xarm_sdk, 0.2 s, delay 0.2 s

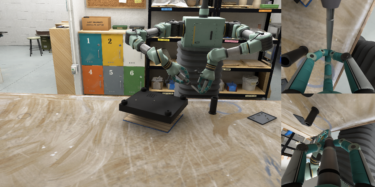R 443 -157 188, -23 74 -63, -96 -28 3, 23, tips 0 -18 145, 21 11 146, -14 8 145. L 406 -44 96, 9 -25 -96, -66 -74 13, 0, tips 0 4 146, 4 -1 146, -5 -4 146. Base. Camera 1805 -383 641, -93 -3 -38, -4 100 1
right.set_servo_cartesian([443.3, -156.7, 188.4, 177.2, 51.0, -76.1])
right.set_gripper_position(136)
right.move_thumb(0.0, -17.9, 144.8)
right.move_index(21.3, 10.8, 146.4)
right.move_middle(-14.3, 7.7, 145.4)
left.set_servo_cartesian([406.4, -43.6, 96.4, 172.1, -13.4, -40.0])
left.set_gripper_position(0)
left.move_thumb(0.0, 4.2, 145.8)
left.move_index(4.2, -0.9, 145.7)
left.move_middle(-5.4, -3.6, 146.4)
base.move(0.0, 0.0, 0.0)

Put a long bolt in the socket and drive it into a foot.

right.set_servo_cartesian([443.1, -157.2, 186.5, 177.2, 51.1, -76.2])
right.set_gripper_position(137)
right.move_thumb(0.0, 11.1, 126.8)
right.move_index(-19.6, -11.4, 114.4)
right.move_middle(22.6, -9.5, 114.4)
left.set_servo_cartesian([406.4, -43.7, 96.5, 172.1, -13.5, -40.0])
left.set_gripper_position(306)
left.move_thumb(0.0, -26.5, 121.4)
left.move_index(-32.0, 18.9, 107.6)
left.move_middle(32.2, 18.9, 107.4)
base.move(-0.1, 0.0, 0.0)
